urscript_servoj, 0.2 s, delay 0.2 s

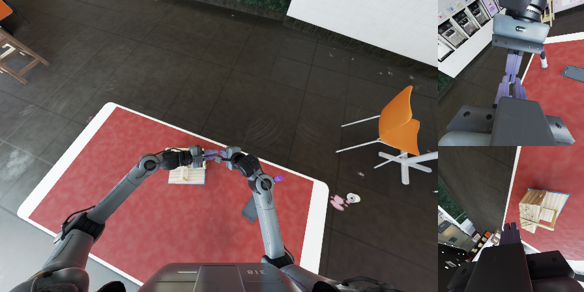R joints -11 -7 -12 114 -28 -66 120, 452 -23 361, 52 42 -75, -82 0 -57, 2. L joints 13 38 -39 104 -40 1 -8, 435 18 384, 26 -89 -37, -82 0 -57, 13. Torso joints 703. Base. Head 0 69. Camera 216 0 1050, 36 0 -93, 0 -100 0
servoj([-0.1898, -0.1222, -0.2052, 1.9965, -0.4968, -1.1484, 2.0875]) # right
rq_move(250) # right
servoj([0.2349, 0.6548, -0.6834, 1.8129, -0.7013, 0.0249, -0.1447]) # left
rq_move(219) # left
set_torso([0.703])
set_base([0.000, 0.000, 0.0000])
set_head([-0.0012, 1.1998])

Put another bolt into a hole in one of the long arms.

servoj([-0.1894, -0.1230, -0.2032, 1.9964, -0.5005, -1.1490, 2.0867]) # right
rq_move(251) # right
servoj([0.2398, 0.6457, -0.6881, 1.8036, -0.7006, 0.0213, -0.1484]) # left
set_base([0.000, 0.000, 0.0002])
set_head([0.0008, 1.1994])
